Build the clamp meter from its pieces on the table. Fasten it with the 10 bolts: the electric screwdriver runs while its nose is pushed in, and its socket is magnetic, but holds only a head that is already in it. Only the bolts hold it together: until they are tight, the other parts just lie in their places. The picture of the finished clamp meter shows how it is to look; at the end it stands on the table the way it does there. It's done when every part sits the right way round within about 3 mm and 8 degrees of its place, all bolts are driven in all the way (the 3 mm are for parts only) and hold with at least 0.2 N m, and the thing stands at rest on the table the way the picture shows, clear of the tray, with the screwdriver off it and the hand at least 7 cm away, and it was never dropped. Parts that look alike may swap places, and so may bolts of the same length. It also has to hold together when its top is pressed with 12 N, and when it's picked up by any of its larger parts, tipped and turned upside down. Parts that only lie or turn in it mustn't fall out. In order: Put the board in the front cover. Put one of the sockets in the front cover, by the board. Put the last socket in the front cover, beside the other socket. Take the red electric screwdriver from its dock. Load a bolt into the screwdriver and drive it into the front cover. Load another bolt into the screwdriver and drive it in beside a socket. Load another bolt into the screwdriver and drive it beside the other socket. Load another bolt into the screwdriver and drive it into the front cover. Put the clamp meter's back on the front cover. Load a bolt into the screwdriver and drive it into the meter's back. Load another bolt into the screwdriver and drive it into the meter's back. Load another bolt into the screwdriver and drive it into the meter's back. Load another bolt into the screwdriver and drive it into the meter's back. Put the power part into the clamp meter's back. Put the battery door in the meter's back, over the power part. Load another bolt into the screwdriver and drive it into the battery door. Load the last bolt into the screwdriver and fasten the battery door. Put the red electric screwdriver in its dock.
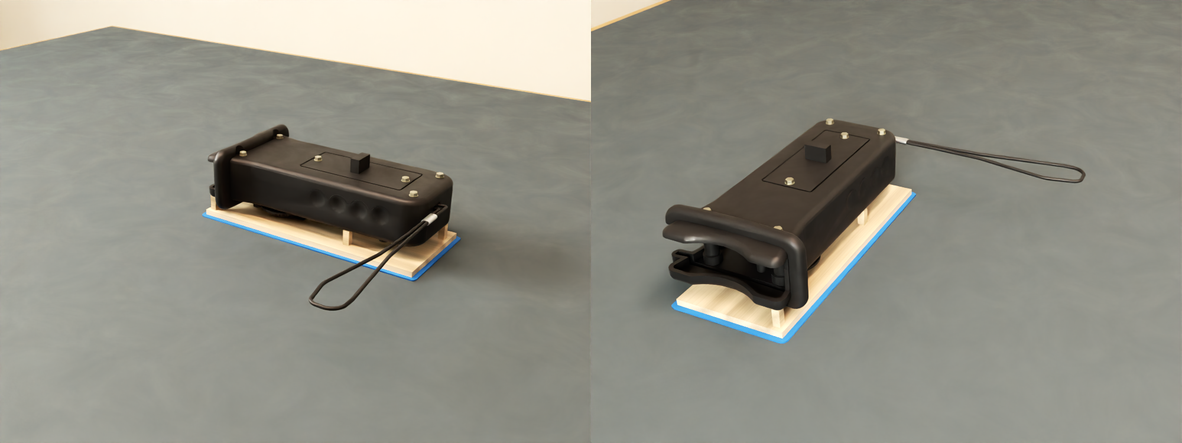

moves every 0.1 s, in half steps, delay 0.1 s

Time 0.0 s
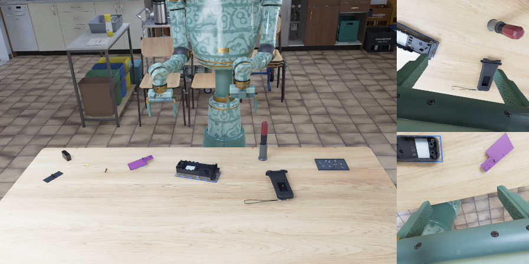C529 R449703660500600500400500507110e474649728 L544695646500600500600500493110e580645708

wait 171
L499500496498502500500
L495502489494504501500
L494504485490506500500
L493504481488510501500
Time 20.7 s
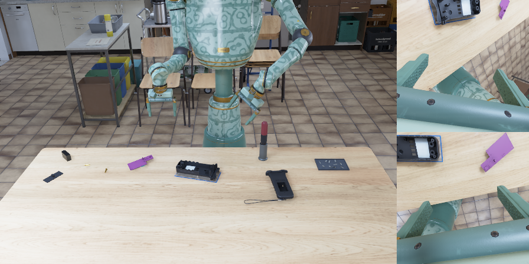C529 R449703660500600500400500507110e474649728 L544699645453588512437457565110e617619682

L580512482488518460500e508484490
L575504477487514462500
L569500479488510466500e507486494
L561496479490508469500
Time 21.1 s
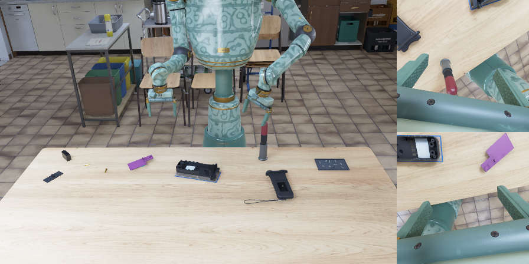C529 R449703660500600500400500507110e474649729 L561701640481598507436482575110e619616680

L551496481492506475500e503492495
L543494481493504479500
L532494486494502483500
L524494490495502489500e504498499
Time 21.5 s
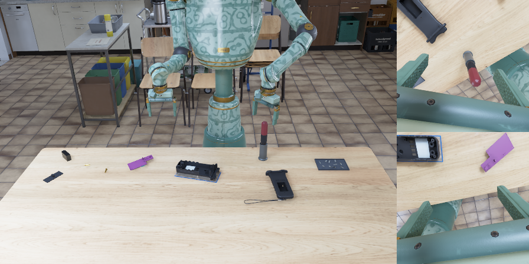C529 R449703660500600500400500507110e474649729 L570700636497600501437497578110e620614679

L515498494496500493500
hold
L500498500
hold
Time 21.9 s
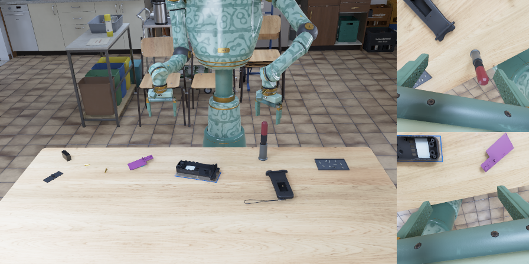C529 R449703660500600500400500507110e474649729 L572700635500600500437500578110e620614679

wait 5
R498500500
R494502501499498504500
R488506501500494510500
R482508500501490514500
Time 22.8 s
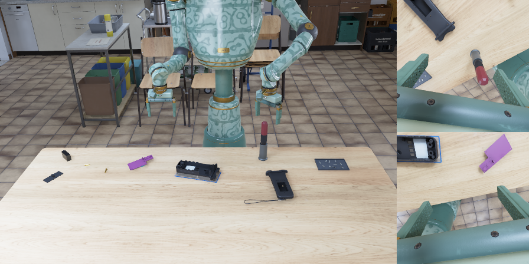C529 R448703660498600500400498505110e474649729 L572700635500600500437500578110e620614679

R473508500500488516500
R469510501499484521500
R465512500500480527500
R460510497501478531500
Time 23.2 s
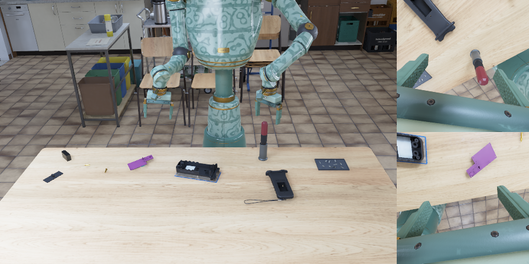C529 R441706660480598499402480492110e473650730 L572700635500600500437500578110e620614679

R457506492500474535500e500500508
R456504488501468537500
R457502484499462539500e499502513
R460498479500458543500
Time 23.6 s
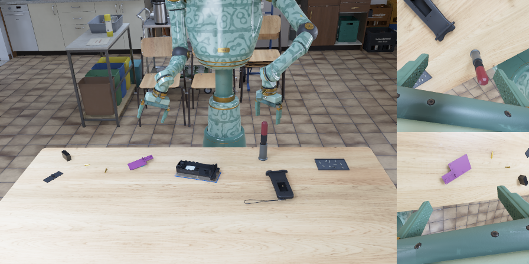C529 R431707658455589492416455470110e472650732 L572700635500600500437500578110e620614679

R466492471501452545500e498504515
R474488463502446549500
R487486456504440550500e496504517
R502482448507432554500e498502519
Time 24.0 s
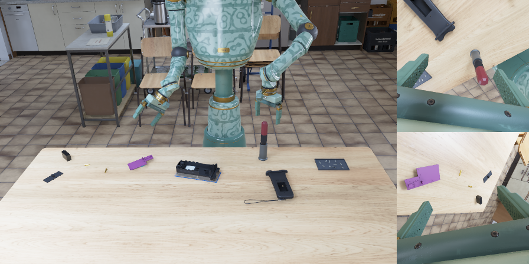C529 R425705650433569471456433441110e471651735 L572700635500600500437500578110e620614679

R521478441511420561500e495502520
R540476437520408573500e487502522
R560474436528400590500e482502519
R571472445533404599500e479502515
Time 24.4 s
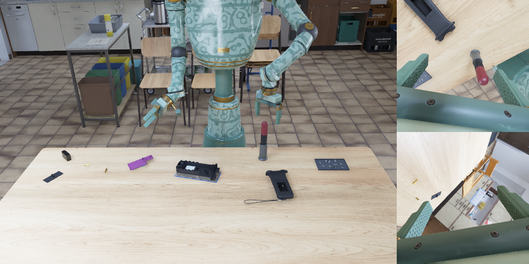C529 R433700636436539434540443428110e469651739 L572700635500600500437500578110e620614679

R572472458535414607500
R562470468531428610500e475500508
R555468474526438615500
R553464481519446619500e474498502
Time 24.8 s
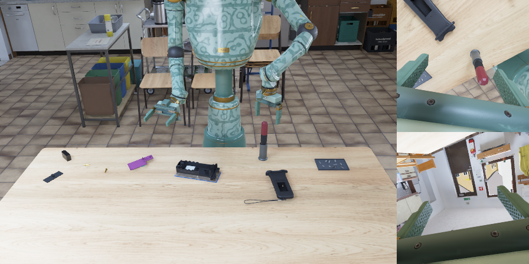C529 R446695628457518412590509458110e465651741 L572700635500600500437500578110e620614679

R546458485511454621500
R542454488503462621500e470498497
R537446491493468621500
R537438493482474620500e472496495
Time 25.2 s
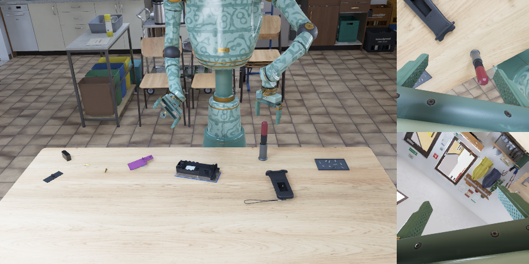C529 R457684625485494401543590488110e457650741 L572700635500600500437500578110e620614679

R539428499471478618500
R543426506464482614500e471494493
R549430515457482609500e473492492
R557440521452480605500
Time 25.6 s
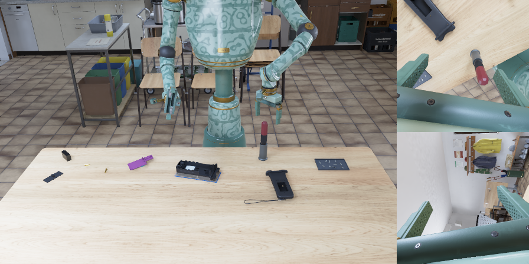C529 R467670626516470406462586466110e452649740 L572700635500600500437500578110e620614679

R565454529449478601500e470492489
R569470537448476597500e477492489
R574490541447472593500e473490484
R576510543446468591500e471488476
